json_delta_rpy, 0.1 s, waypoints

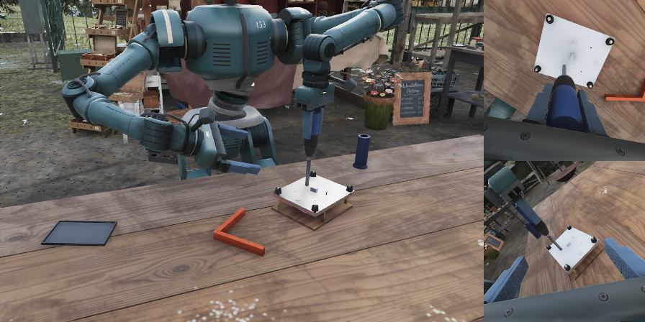R 503 -123 209, 0 95 -31, 94 -11 -32, 110. L 436 78 209, 0 0 -100, 47 -88 0, 34. Base. Camera 1282 -423 557, -86 31 -41, 34 94 0

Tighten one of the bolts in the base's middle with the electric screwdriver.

{"right": {"position": {"x": 0.1, "y": -0.7, "z": 0.0}}, "left": {"position": {"x": 0.1, "y": 0.2, "z": -2.7}, "rotation": {"roll": 0.5, "pitch": -0.4, "yaw": 0.1}, "grip": 0.00}, "base": {"forward": -0.1, "left": -0.3, "turn_left": 0.0}}
